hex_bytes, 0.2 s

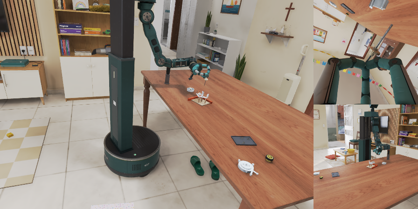R 418 416 1420, 65 12 -75, 76 -7 65, 3, tips 0 -11 135, 8 4 135, -8 5 135. Base. Camera 627, 3 44 90, 100 -8 0

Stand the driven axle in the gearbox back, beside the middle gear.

8FC74B7C986E7AE72AFFF800800800800800800800800800800800800
